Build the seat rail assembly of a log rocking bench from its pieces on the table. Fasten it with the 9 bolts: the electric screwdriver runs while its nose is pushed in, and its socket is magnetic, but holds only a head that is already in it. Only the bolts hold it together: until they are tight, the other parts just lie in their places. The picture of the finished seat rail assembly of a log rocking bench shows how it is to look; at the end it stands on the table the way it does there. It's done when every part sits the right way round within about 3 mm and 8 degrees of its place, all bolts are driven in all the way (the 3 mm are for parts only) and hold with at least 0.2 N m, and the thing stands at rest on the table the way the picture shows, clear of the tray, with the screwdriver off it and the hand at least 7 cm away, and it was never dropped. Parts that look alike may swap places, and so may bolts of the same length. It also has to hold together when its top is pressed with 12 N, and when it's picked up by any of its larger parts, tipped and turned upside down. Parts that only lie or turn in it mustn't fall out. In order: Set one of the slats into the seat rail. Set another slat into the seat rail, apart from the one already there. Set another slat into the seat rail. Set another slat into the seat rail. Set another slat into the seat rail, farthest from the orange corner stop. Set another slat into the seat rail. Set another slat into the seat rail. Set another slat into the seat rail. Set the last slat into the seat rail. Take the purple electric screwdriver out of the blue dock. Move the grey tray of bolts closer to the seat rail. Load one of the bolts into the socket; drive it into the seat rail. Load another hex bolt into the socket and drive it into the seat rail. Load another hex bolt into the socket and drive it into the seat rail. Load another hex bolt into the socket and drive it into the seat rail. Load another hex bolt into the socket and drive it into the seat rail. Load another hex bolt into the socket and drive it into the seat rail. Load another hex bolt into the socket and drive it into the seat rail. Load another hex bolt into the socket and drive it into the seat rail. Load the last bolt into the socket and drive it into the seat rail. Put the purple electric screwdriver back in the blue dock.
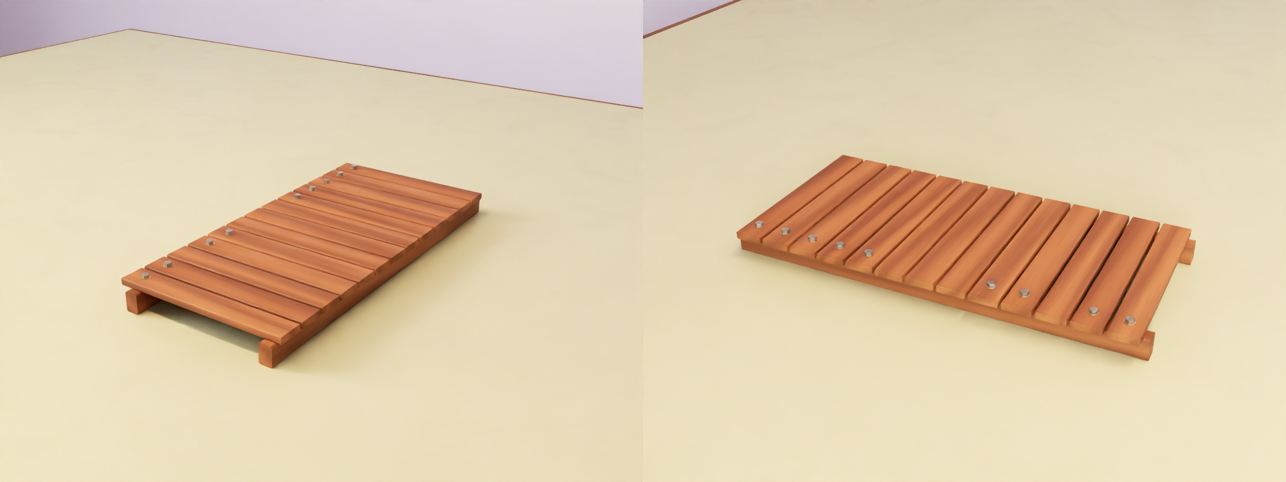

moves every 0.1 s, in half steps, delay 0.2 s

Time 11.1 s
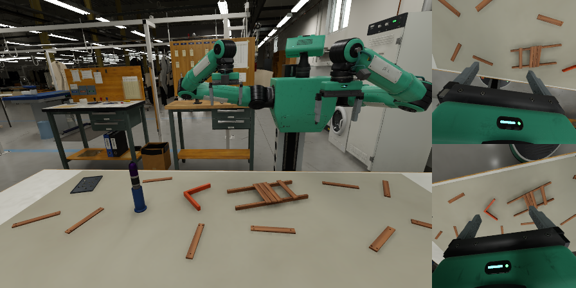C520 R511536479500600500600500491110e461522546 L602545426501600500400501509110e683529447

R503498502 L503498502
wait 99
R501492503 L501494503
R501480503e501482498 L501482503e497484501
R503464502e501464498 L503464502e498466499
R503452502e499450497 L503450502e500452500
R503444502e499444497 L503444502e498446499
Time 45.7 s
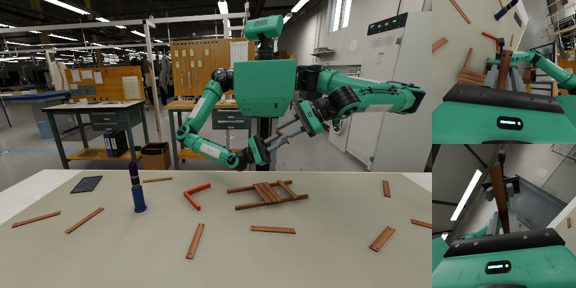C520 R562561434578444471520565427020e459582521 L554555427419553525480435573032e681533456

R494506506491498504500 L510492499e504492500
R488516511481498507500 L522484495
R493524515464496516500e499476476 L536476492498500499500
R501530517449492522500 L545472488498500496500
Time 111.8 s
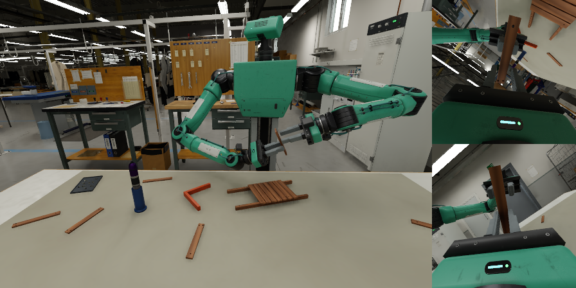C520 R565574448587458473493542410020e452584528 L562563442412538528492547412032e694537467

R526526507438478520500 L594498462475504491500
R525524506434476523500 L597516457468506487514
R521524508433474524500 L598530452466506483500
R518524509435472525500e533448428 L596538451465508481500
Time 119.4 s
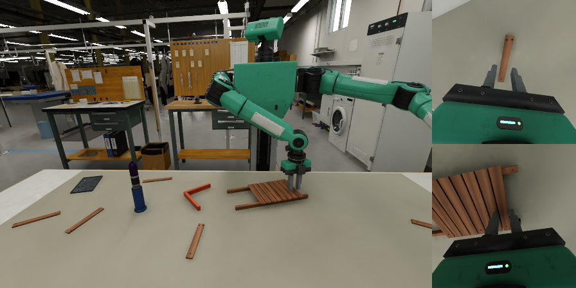C520 R579622443501600497598500521024e503522476 L680617385500600500444500417032e700534472

L511542493
L503532499
L499520502
hold
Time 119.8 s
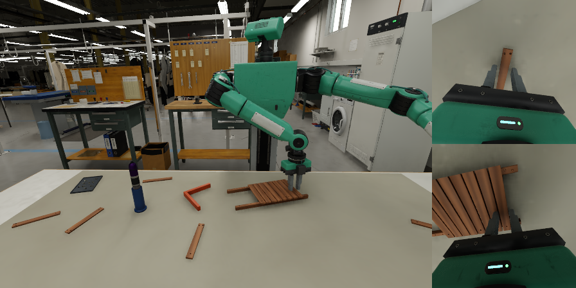C520 R579623443501600497598500521024e503522476 L683627382500600500444500417032e697539469

hold
L499496502
hold
hold
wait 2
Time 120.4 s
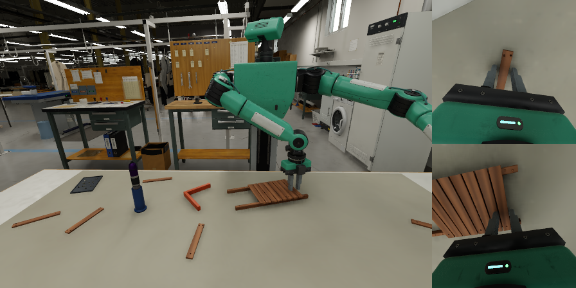C520 R579623443501600497598500521024e503522476 L683628382500600500444500417032e696539469

L499496502500500500468
hold
hold
hold
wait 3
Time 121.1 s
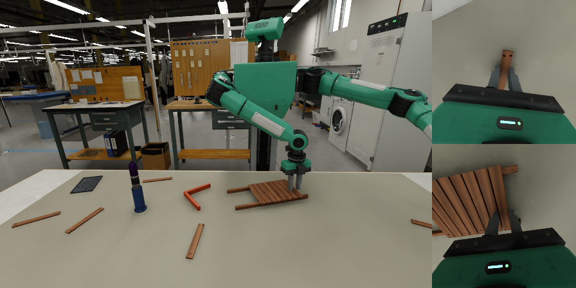C520 R579623443501600497598500521024e503522476 L683628382500600500444500417019e696539469

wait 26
R499496502 L498494503
R499480502502502501500 L499476502
R498460503506504499500 L499452502500502500500
R496452507517514496500 L490430505499508506500
R492454509529526492508 L475418510495514511500e522468514
R485454512541536490500 L452416517495520516500
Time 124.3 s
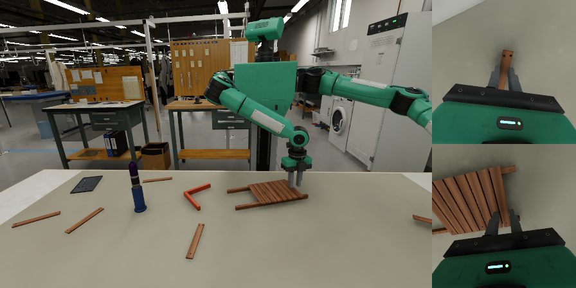C520 R579616444502600502599498517024e501520476 L683620382498600500442499419019e699536471

R480454513550540488500 L426426525495526520500
R480456513552544488500 L411440530494530525500
R478460512554544489500 L404448532493532526500
R478462512555546487500 L401452535490534527500
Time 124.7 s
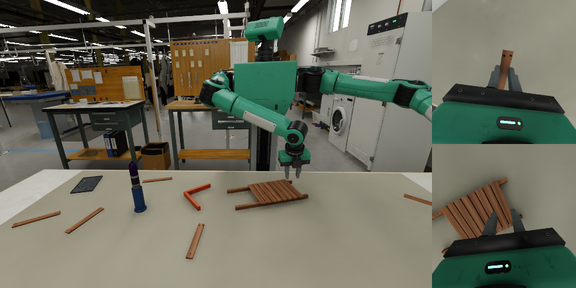C520 R576607446515593533598489486032e494525477 L669604386485599496430486430019e705531476

R479462511555546487500 L401454535489536529500
R478464510555544487500 L399454534488536530500
R481464507553544486500 L399454534488536530500e502498501
R482464506553544486500e467542515 L398454535487538532500
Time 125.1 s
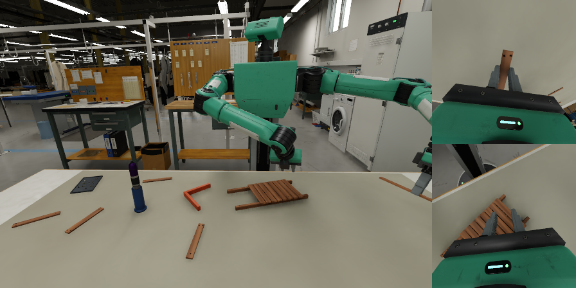C520 R571599447538572558587494451032e487534480 L649595393464593495419467452019e708530479

R479462503555544487500 L398450535484538533500
R480464502555544487500 L400450537484538533500
R481464500554544484500 L400450537484538533500
R479464499554542484500 L398452535484536530500
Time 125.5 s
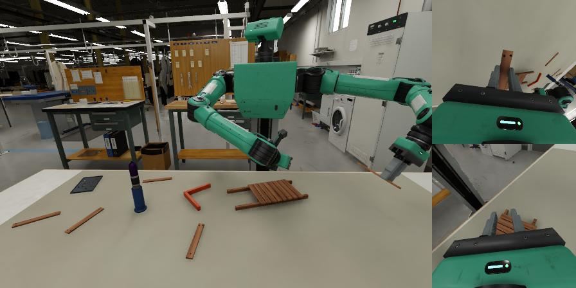C520 R567591448564542564566512426032e477542484 L627585400443582499420444479019e708530480

R479462496555542483500e449542537 L398452535484534530500e482512479
R478462493555542483500 L402450536484532530500
R478462493554542482500 L405450535484530530500
R476462492555542480500 L404450537484530530500
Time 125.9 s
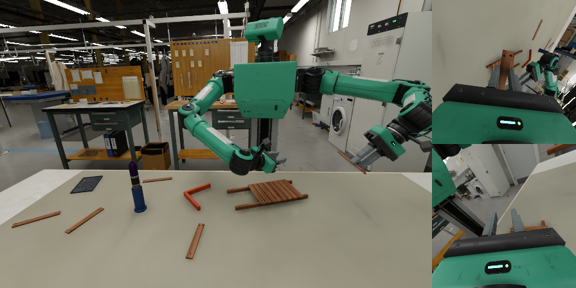C520 R563584446585510551545537419032e465551492 L606575407427568506432427506019e705533476

R473462490555542480500 L404450537487528529500
R470462488553542479500e443536561 L407452536486526527500
R468462487553542476500 L406452538487524525500
R465460488554542474500 L403452539487522525500e455520463
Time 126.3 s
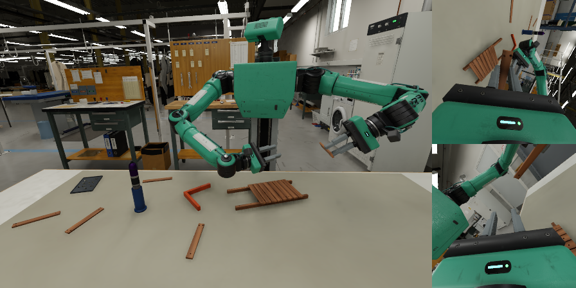C520 R558576444596482521528564428032e452560505 L586565414417553516452417527019e699538471

R465460488551540475500 L404456537488518523500
R471458487547536477500 L410464536490516520500
R482460484539530479500 L419474532493514515500
R502468485525520487500 L436492524496508510500
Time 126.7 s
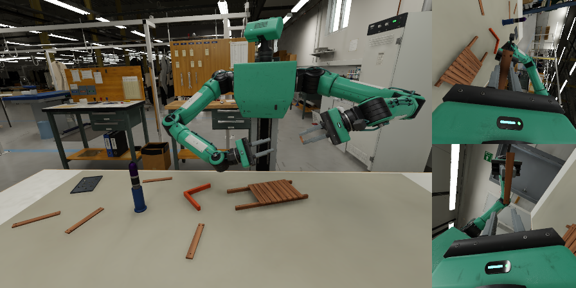C520 R551568440592465482522583449032e442567520 L566556422412541525471413540019e689542464

R519478488511512493500e510514499 L452504517497504505500
R520486494505506496500 L474506512
hold
hold
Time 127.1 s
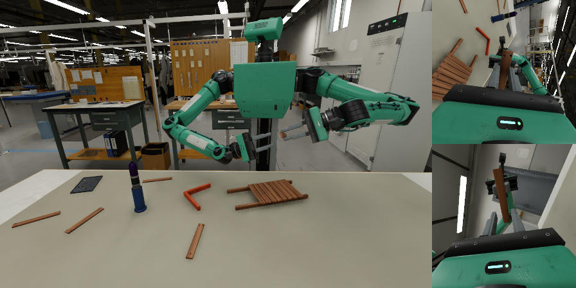C520 R553563437587462468523587457032e442571522 L556556425412538528476413543019e683546460

hold
hold
hold
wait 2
L499498502
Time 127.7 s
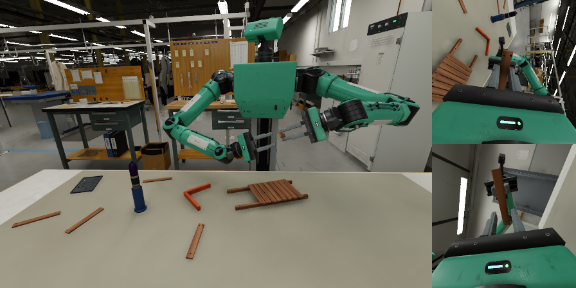C520 R553563437587461468523587457032e443571522 L556556425412538527476413543019e683546460

hold
R503496502
R513492498
R524488496
R528486494498500499500
R525486494
R521488497
